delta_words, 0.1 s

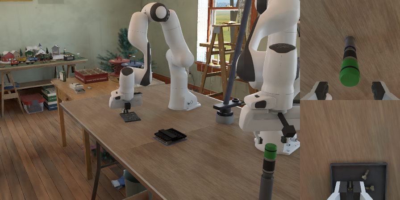R -162 603 1735, -10 95 30, 95 0 32, 8. L 368 390 832, 0 100 0, -100 0 -3, 64. Camera 635, -1 30 96, 100 2 0

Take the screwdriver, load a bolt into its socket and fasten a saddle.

R down 9 open 1 L down 21
